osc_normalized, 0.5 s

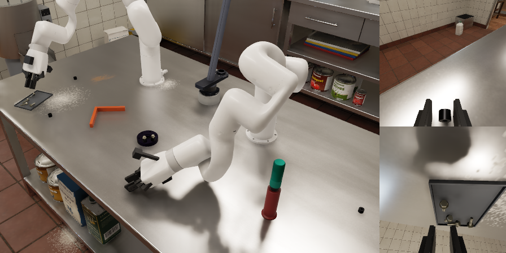R 541 -623 70, 55 16 -82, -35 94 -5, 19. L 602 184 29, 66 -56 -50, -64 -77 0, 28. Camera 1080 887 861, -59 -55 -59, -68 73 0

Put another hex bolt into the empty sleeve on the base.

[0.000, 0.000, 0.000, 0.000, 0.000, 0.000, 0.58, -0.004, -0.009, -0.002, 0.000, 0.000, 0.000, 0.73]
